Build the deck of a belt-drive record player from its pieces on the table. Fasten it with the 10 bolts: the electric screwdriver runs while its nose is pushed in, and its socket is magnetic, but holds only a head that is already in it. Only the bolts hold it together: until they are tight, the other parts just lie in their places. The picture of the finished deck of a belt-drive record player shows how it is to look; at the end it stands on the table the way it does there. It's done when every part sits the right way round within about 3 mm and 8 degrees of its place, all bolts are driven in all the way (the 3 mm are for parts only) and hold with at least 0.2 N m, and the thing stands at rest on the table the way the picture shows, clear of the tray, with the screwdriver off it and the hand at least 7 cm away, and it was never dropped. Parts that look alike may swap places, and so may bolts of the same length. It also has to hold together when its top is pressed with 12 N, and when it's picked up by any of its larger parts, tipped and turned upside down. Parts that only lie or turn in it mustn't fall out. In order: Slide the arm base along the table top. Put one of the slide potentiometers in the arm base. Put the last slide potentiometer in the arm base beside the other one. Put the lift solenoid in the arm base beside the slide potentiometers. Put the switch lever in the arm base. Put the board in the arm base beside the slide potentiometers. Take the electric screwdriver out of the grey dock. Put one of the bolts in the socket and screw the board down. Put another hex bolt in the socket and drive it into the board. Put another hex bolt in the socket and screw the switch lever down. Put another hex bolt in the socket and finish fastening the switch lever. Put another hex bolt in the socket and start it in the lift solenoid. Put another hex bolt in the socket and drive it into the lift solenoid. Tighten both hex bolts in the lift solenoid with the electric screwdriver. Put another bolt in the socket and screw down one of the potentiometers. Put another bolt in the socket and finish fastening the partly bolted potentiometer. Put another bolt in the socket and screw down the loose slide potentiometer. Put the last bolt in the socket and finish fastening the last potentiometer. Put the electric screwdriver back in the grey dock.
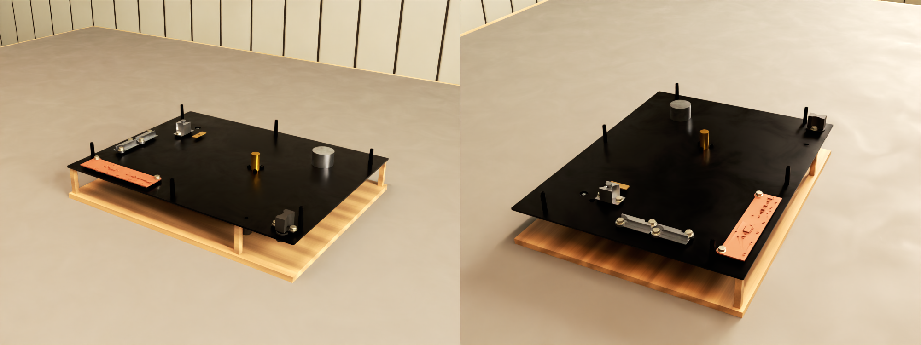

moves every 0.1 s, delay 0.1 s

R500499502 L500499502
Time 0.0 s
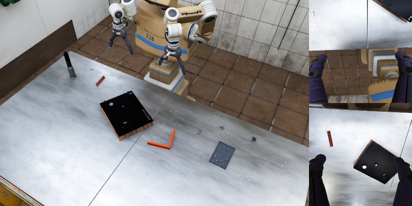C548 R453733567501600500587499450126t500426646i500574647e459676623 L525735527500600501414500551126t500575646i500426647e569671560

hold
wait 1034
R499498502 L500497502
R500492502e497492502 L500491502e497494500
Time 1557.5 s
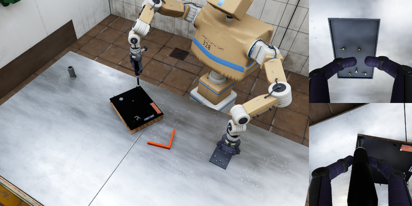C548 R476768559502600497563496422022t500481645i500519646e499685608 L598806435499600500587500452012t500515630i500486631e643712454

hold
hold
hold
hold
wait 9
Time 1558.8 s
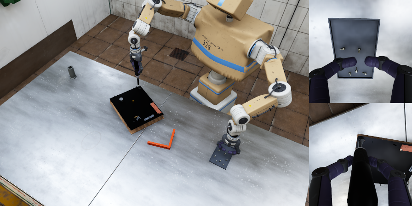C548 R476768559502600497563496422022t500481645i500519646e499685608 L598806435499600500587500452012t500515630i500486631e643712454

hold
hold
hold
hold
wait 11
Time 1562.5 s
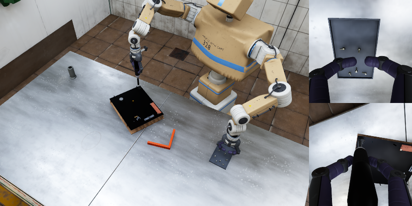C548 R476768559502600497563496422022t500481645i500519646e499685608 L598806435499600500587500452012t500515630i500486631e643712454

hold
hold
hold
hold
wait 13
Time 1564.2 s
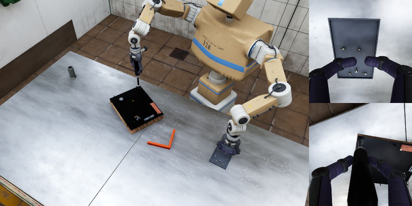C548 R476768559502600497563496422022t500481645i500519646e499685608 L598806435499600500587500452012t500515630i500486631e643712454

hold
hold
hold
hold
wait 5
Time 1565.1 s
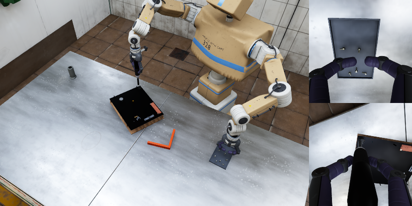C548 R476768559502600497563496422022t500481645i500519646e499685608 L598806435499600500587500452012t500515630i500486631e643712454

hold
hold
hold
hold
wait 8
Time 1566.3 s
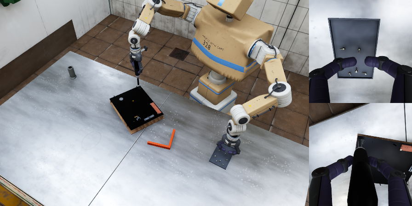C548 R476768559502600497563496422022t500481645i500519646e499685608 L598806435499600500587500452012t500515630i500486631e643712454

hold
hold
hold
hold
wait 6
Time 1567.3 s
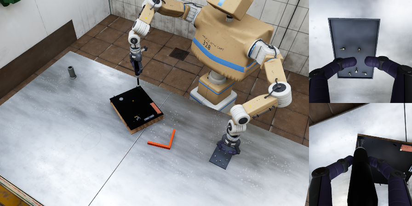C548 R476768559502600497563496422022t500481645i500519646e499685608 L598806435499600500587500452012t500515630i500486631e643712454

hold
hold
hold
hold
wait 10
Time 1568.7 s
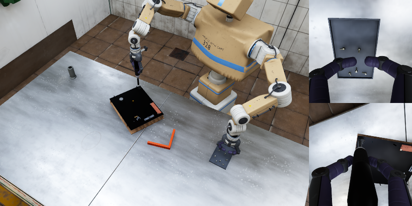C548 R476768559502600497563496422022t500481645i500519646e499685608 L598806435499600500587500452012t500515630i500486631e643712454

hold
hold
hold
hold
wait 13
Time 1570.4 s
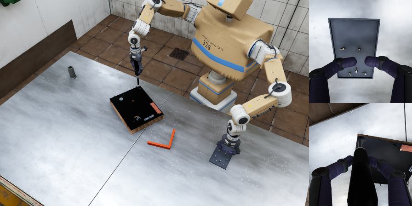C548 R476768559502600497563496422022t500481645i500519646e499685608 L598806435499600500587500452012t500515630i500486631e643712454

hold
hold
hold
hold
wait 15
